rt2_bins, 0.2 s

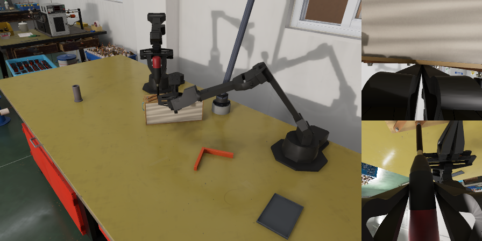R 339 -111 269, 47 61 -64, -79 61 1, 36. L 271 -75 135, -58 -75 -31, 79 -61 -1, 0. Camera 1002 781 664, -58 -64 -50, -74 67 1

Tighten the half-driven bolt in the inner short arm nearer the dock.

0 128 128 127 128 128 128 157 128 128 128 128 128 128 255
